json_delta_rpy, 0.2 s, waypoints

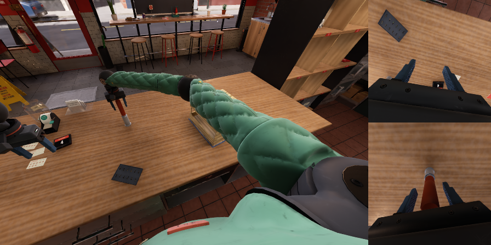R 952 126 940, 0 0 -100, -19 98 0, 65. L 598 400 1062, 0 0 -100, 0 100 0, 70. Base. Head -21 46. Camera 140 -23 1522, 64 -25 -72, -36 -93 1

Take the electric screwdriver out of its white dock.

{"right": {"position": {"x": -0.3, "y": -0.3, "z": -8.8}, "rotation": {"roll": 0.0, "pitch": -0.1, "yaw": 0.0}}, "left": {"position": {"x": 0.1, "y": 0.1, "z": -0.2}}, "base": {"forward": 0.0, "left": 0.1, "turn_left": 0.0}}
